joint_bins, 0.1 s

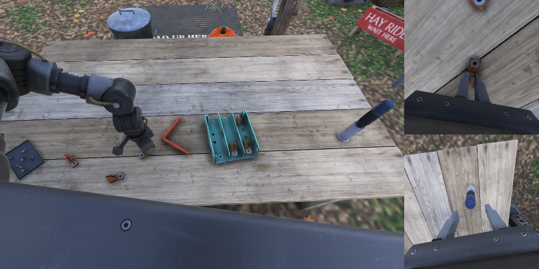R joints 118 47 -134 69 -75 26 1, 561 -539 279, 0 0 -100, -96 -29 0, 60. L joints 80 38 -118 115 -61 -21 122, 400 263 22, 0 0 -100, 67 75 0, 13. Torso joints 764. Base. Head 7 60. Camera 116 8 682, 49 6 -87, 12 -99 0

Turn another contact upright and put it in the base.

128 128 128 128 128 128 128 139 131 129 129 131 125 129 131 7 128 128 128 128 128 128
